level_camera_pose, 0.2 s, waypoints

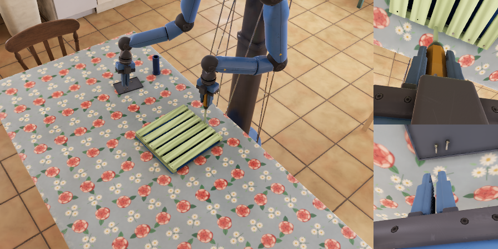R -299 1342 1523, -7 96 -25, 89 18 42, 10. L 123 1223 1272, 0 100 0, -78 0 63, 29. Base. Camera 1414, 2 74 68, 100 -2 0
R425836631493596475589518542010 L531806568500600500422500563029 B500500500

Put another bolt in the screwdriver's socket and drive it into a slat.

R422842633509593465596501527010 L531806568500600500423500564000
